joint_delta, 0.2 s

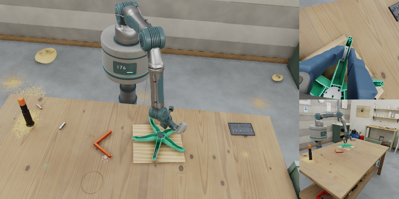R joints -24 74 87 54 41 17, 461 334 54, -34 44 -83, 69 72 10, 15. Torso joints 368. Base. Camera 1497 188 1283, -71 -1 -70, -7 100 6

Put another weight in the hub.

R500498502500500500499
